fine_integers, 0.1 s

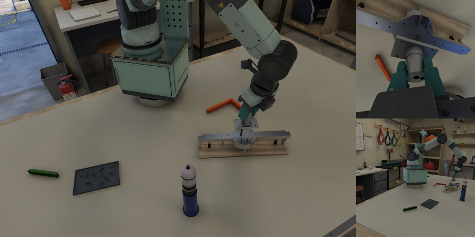R 213 414 159, -18 -21 -96, 78 -63 -1, 27. Camera 799 422 670, -68 -28 -68, -32 94 -7
21329,41422,15929,27078,12948,-3921,2680

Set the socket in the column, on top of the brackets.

21331,41421,15529,27075,12942,-3928,1981
